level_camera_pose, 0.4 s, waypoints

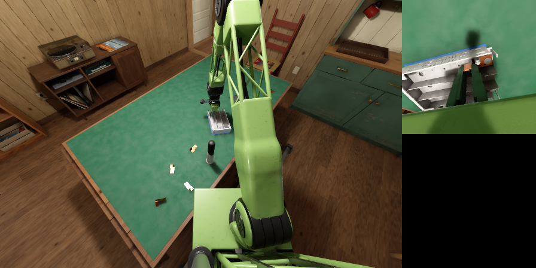R 87 784 742, 0 100 -1, -15 1 99, 13. Base. Head 0 54. Camera 815, 0 81 59, 100 0 0
R522696436500600499485501599013 B500500500 E500500

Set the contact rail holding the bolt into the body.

R522697436500600499484501599000
